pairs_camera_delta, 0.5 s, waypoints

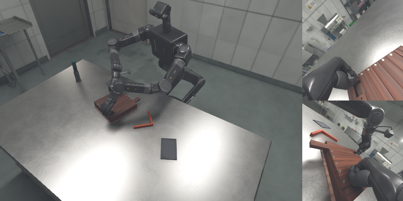R -259 -31 1536, -1 93 37, -6 37 -93, 0, tips 34 68 98, 21 43 63, 5 40 64, -10 38 59, -22 37 55. L -293 90 1369, -1 73 68, 75 -44 49, 0, tips 9 -37 125, 21 -49 125, 7 -45 70, -10 -41 62, -22 -41 56. Base. Camera 1059, 1 -73 -68

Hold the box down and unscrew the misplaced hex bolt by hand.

R: position x=-2 y=+11 z=+14 rotation rx=+1.0 ry=-0.3 rz=+0.7 thumb thumb_x=-2 thumb_y=-12 thumb_z=+9 index index_x=+0 index_y=-1 index_z=+0 middle middle_x=+0 middle_y=+0 middle_z=+0 ring ring_x=+0 ring_y=+0 ring_z=+1 little little_x=+0 little_y=+0 little_z=+0 | L: position x=+0 y=+2 z=+0 rotation rx=+0.0 ry=+0.0 rz=-0.1 grip=+1 thumb thumb_x=+9 thumb_y=-9 thumb_z=-3 index index_x=-3 index_y=+4 index_z=-3 middle middle_x=+0 middle_y=+0 middle_z=-1 ring ring_x=+0 ring_y=+0 ring_z=+0 little little_x=+0 little_y=+0 little_z=+0 | base forward=+0 left=+0 turn_left=+0.0
